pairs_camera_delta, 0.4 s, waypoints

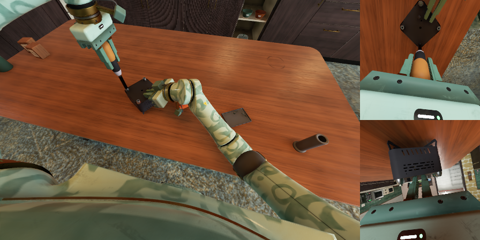R -136 -112 508, -78 -11 62, -46 77 -44, 10. L -235 -203 417, 0 49 87, -24 84 -48, 34. Base. Head 14 60. Camera 481, 0 -50 -87

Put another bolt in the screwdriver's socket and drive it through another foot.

R: position x=+0 y=+3 z=+7 rotation rx=-0.7 ry=+0.6 rz=-0.4 grip=+1 | L: position x=-1 y=+3 z=+6 rotation rx=+0.0 ry=-0.5 rz=+0.4 grip=-34 | base forward=+0 left=+1 turn_left=+0.0 | head pan=-0.2 tilt=+0.0
